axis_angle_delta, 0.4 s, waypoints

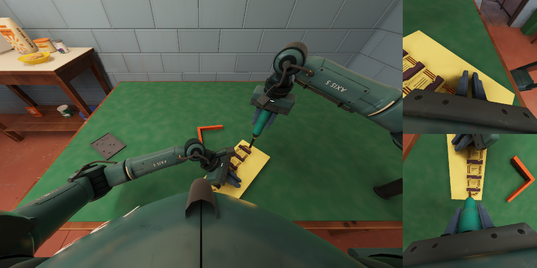R 454 -212 185, 0 0 -100, 50 87 0, 35. L 306 -131 27, -26 -73 -63, -94 34 0, 10. Base. Head 0 48. Camera 108 0 511, 67 0 -74, 0 -100 0

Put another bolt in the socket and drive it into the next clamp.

right position: 0.0 0.0 1.8; rotation: -0.29 -0.45 -0.85 0.1; gripper: 0.1
left position: 0.3 0.9 1.3; rotation: 1.00 0.01 0.03 0.5; gripper: 1.3
base: 0.0 0.0 0.0
head: -0.1 0.0
